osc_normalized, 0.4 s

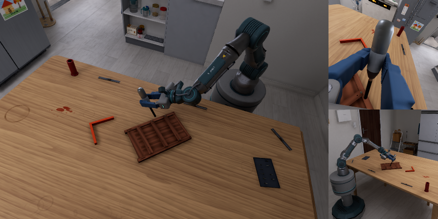R 530 -537 174, 2 -91 -42, -100 -4 4, 29. Base. Camera 1111 -303 887, -60 -13 -79, -32 94 9

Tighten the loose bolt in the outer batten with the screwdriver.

[-0.243, 0.464, 0.096, -0.496, -0.024, -0.170, 1.00, 0.000, 0.000, 0.000]
